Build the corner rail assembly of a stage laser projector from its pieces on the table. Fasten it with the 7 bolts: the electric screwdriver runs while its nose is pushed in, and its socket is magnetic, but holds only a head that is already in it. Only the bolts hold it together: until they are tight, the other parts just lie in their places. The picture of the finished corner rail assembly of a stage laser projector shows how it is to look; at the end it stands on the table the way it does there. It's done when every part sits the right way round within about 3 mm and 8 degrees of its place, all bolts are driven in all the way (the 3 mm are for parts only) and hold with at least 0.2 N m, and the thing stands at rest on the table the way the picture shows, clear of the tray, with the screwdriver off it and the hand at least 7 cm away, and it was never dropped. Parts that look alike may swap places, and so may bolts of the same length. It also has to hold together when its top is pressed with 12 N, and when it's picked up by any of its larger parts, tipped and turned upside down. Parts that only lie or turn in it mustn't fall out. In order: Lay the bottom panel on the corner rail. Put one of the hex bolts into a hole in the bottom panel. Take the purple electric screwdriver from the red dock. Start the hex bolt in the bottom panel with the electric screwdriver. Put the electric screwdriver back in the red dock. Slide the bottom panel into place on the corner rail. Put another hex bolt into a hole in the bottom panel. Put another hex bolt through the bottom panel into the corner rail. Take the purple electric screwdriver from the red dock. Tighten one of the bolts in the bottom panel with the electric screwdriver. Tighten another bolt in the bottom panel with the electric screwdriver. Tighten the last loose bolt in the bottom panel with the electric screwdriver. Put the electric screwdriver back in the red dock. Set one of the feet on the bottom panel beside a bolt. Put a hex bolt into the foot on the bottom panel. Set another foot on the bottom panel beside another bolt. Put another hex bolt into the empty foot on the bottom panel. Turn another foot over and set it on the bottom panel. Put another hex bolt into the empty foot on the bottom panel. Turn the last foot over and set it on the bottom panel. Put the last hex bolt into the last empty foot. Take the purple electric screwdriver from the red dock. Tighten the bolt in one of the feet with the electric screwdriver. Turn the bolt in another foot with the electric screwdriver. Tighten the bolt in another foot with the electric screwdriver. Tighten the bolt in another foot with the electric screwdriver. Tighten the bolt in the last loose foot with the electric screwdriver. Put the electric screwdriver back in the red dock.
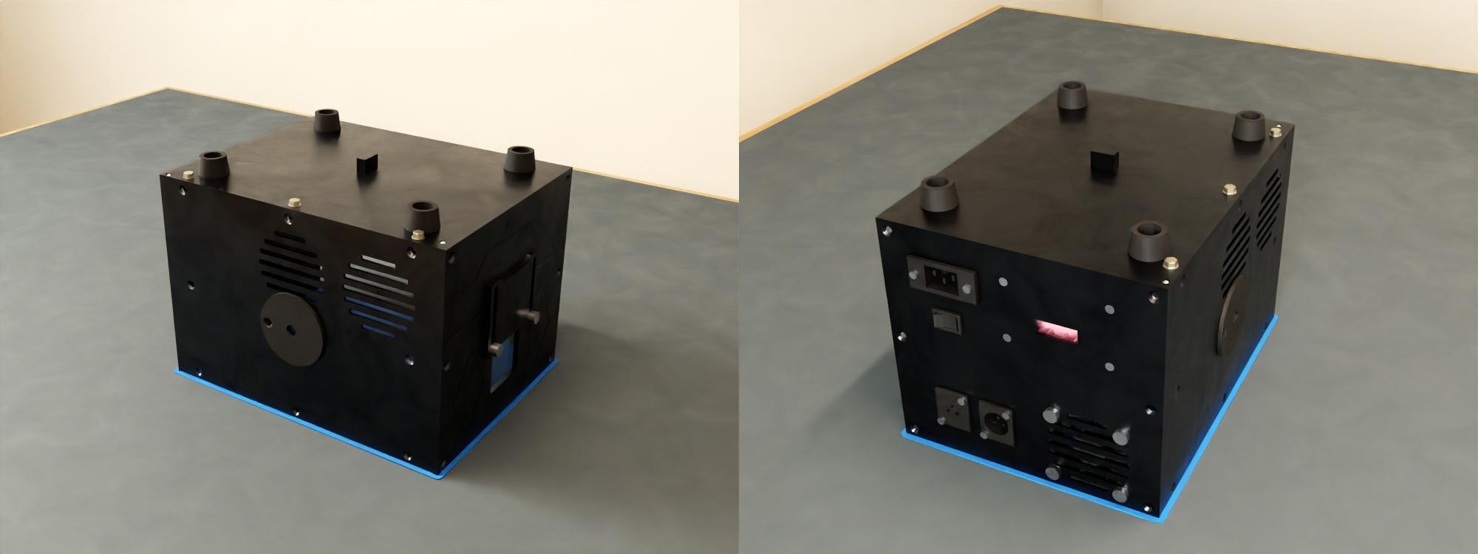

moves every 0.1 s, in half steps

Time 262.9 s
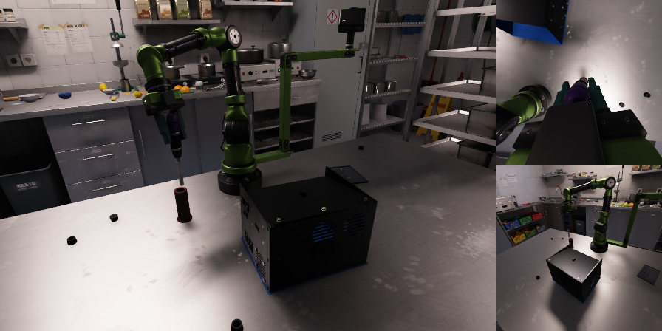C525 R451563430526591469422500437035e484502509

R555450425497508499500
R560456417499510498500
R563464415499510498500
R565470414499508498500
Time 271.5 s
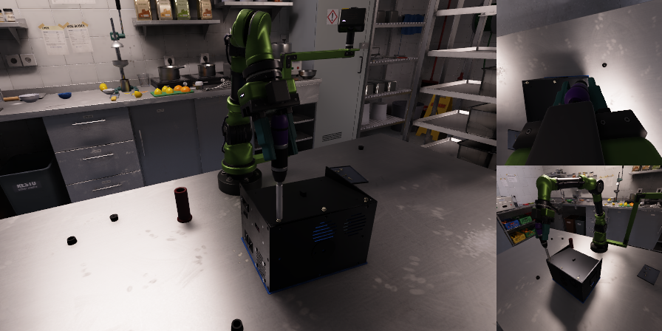C525 R514551365519590462410501457035e496505464

hold
hold
R504512502
hold
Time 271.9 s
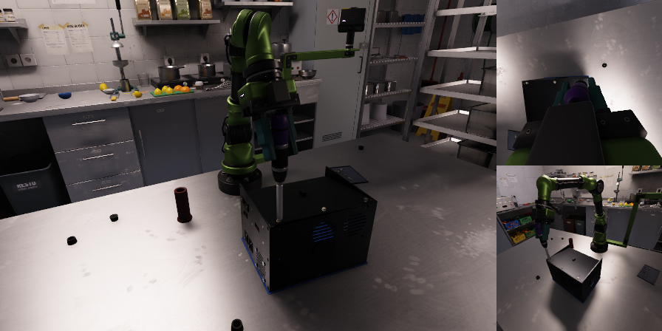C525 R514551365519591462410501457035e496504464

hold
hold
hold
R502512499
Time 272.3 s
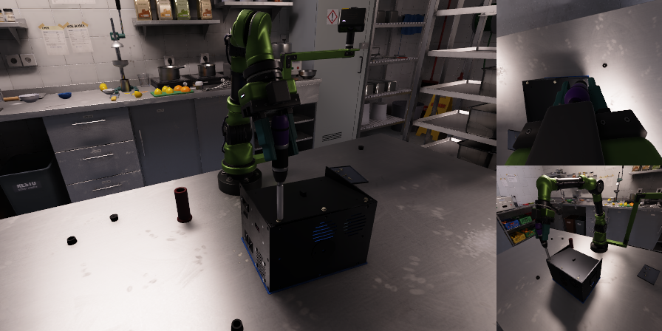C525 R514551365520590462410501457034e497505464

hold
hold
R503512505504500500500
hold
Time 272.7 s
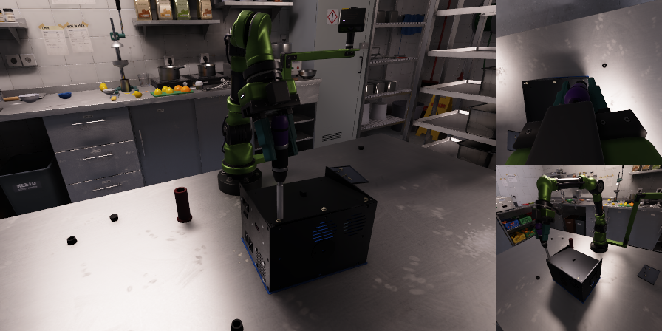C525 R514551365519590462410501457034e496504464

hold
R501512502
R504512502
hold
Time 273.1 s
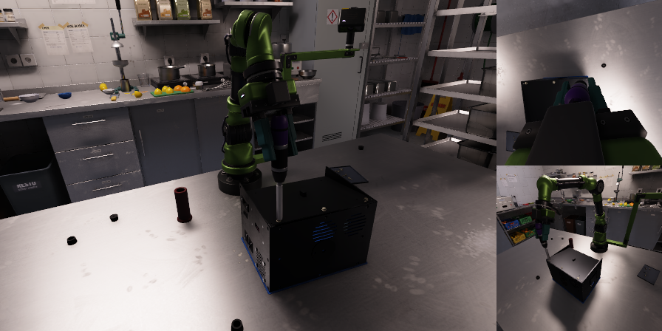C525 R513551365518590461410500457034e496504464

hold
hold
hold
R499514503
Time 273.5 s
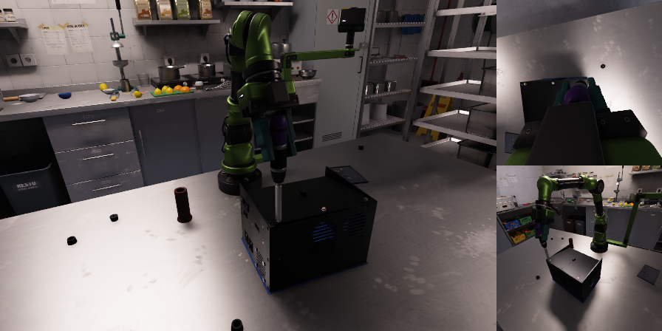C525 R513551365518590461409499458034e496504465

hold
hold
hold
hold
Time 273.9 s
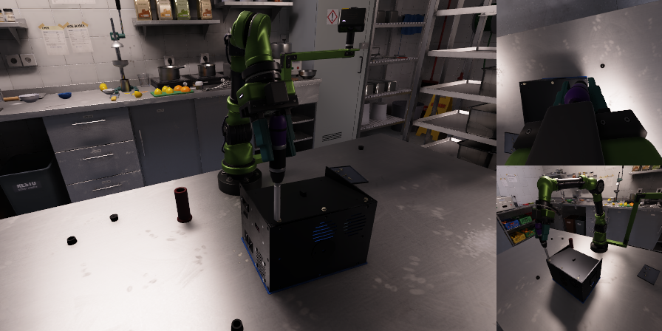C525 R513551365518591461409500458034e496504465

R505512501
Re488500496
hold
hold
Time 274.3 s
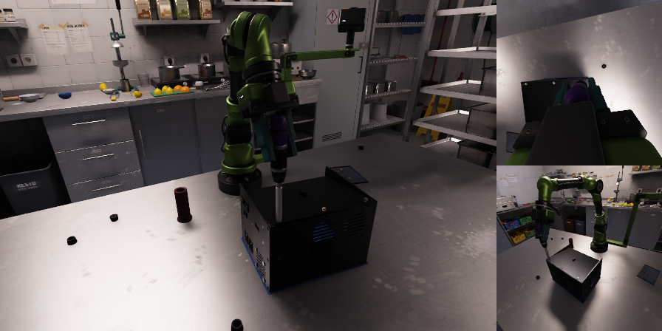C525 R513551365519590461409501458034e495504465

R501512502
hold
R501510502
hold
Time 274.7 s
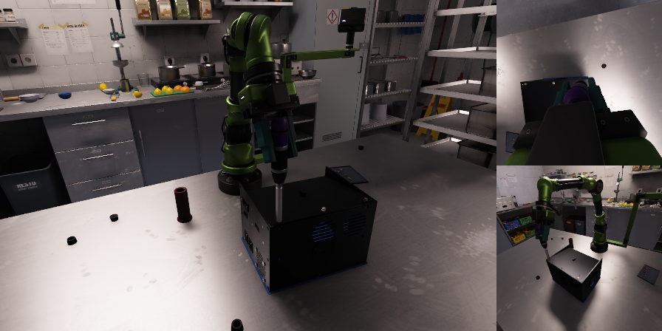C525 R513552365519590461409500457034e495504464

R501512502
R502512503
R500510504
R499510505
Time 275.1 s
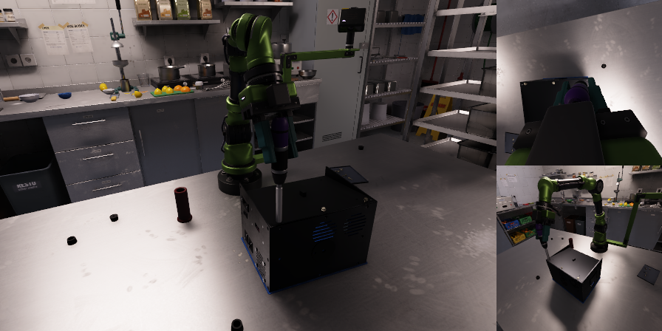C525 R514552365518590461410500457034e495504465

R498510504
R497512502
R496512500
R496512500
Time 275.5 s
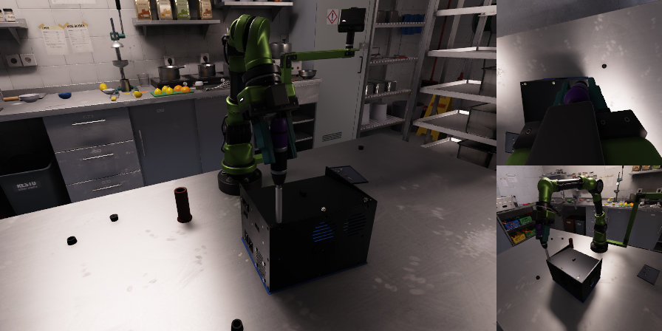C525 R513552365519590461410501457034e495504465

R497512499
R498512497
hold
R501510497
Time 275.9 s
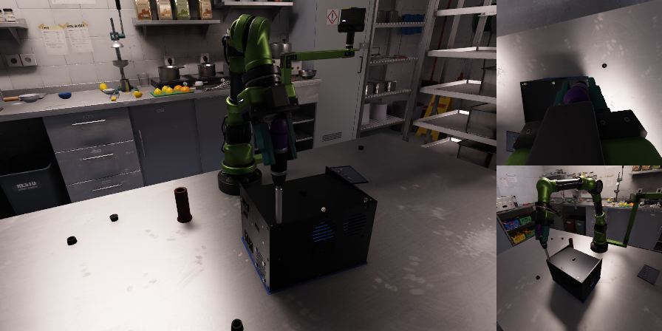C525 R513553365519590462410501457034e495505464

R503510498
R504510500
R504512502
hold
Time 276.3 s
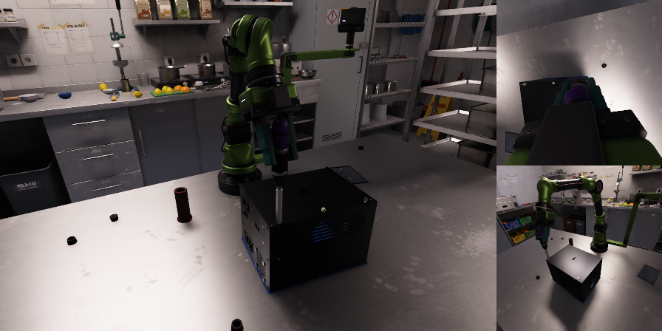C525 R514553365518591462409500457034e495505464

R503510505
R501510506
R499510505
R496512505
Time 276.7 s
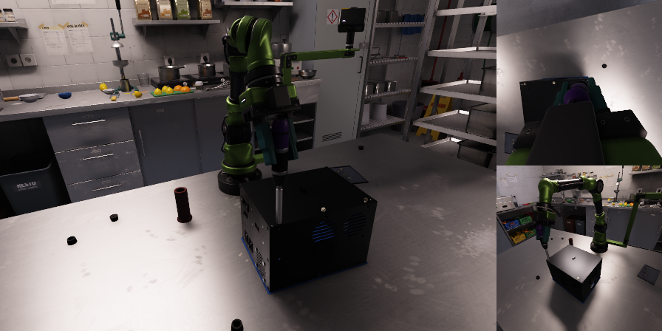C525 R514553365519590461410500457034e495504465

R496512505
R497512502
R497512499
R499512498
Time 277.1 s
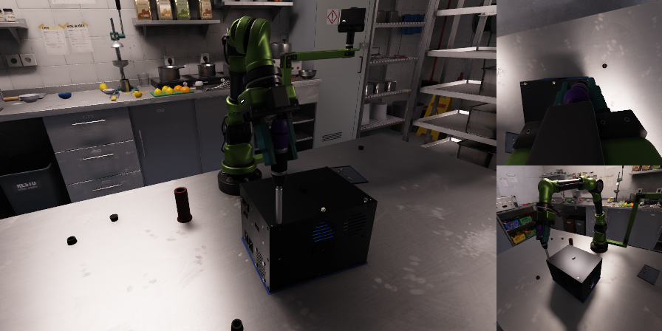C525 R514553365519590461410501457034e495504465

hold
hold
hold
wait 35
R498506501
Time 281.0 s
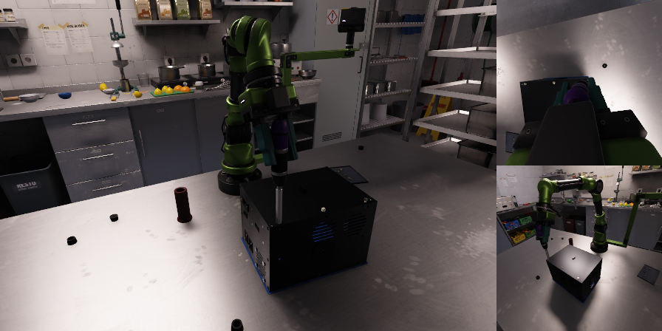C525 R514553365519590461410501457034e495504464

R498500501
R503494501
R508484502
R520474506503502501500
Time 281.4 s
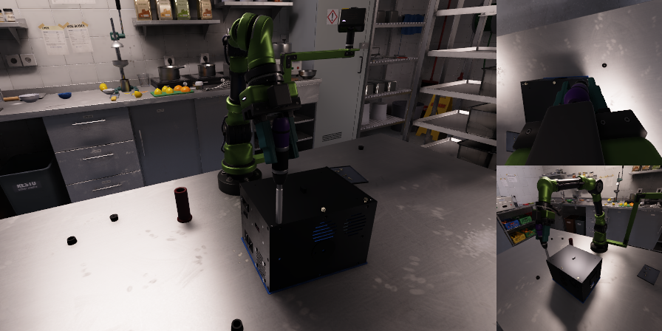C525 R514552365518591462409500458034e495504464

R538464512504504500500
R554470519504506500500
R572476526503508501500
R586482534501510502500
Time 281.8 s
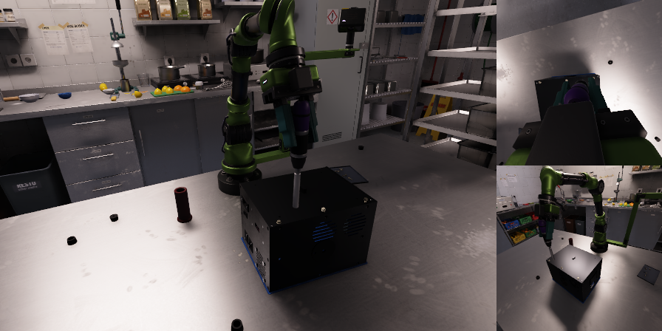C525 R525546369516592464408501462034e498505465

R594490539501512502500
R595496541500512500500
R591500538500512500500
R581504533497510499500
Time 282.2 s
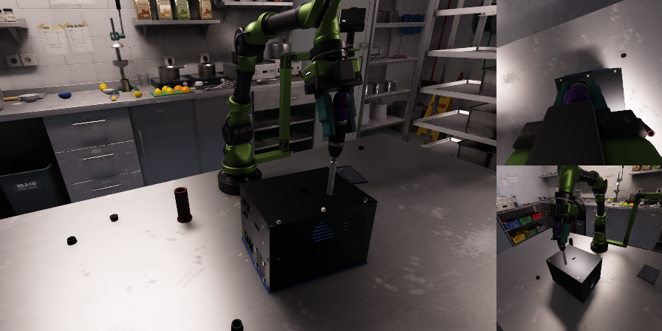C525 R545545378512592463405500470034e503504467

R566508523497506499500
R547508516499504498500
R531506509
R519502505500502500500
